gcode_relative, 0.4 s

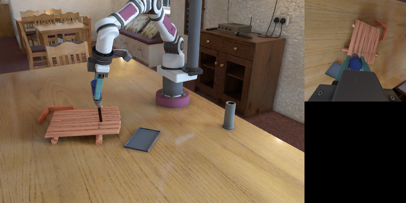R 440 197 209, 10 -39 -92, -21 -91 36, 30. Camera 664 1038 550, -43 -81 -41, -88 47 -1

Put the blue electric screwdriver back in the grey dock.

G91 G1 X-61.9 Y18.8 Z15.4 A6.2 B1.6 C22.3 S20.4
